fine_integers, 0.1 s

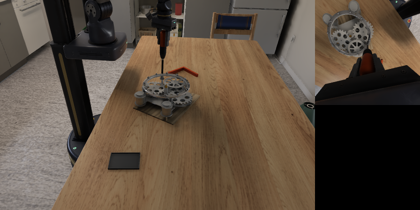R 417 -144 1034, -2 0 -100, -87 50 1, 33. Base. Camera 514 -1245 1439, -9 81 -57, 99 12 1
41692,-14446,103428,15640,-27088,-109,3315,0,0,0

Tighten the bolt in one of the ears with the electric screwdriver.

41603,-14427,103028,15640,-27166,86,0,5,20,0
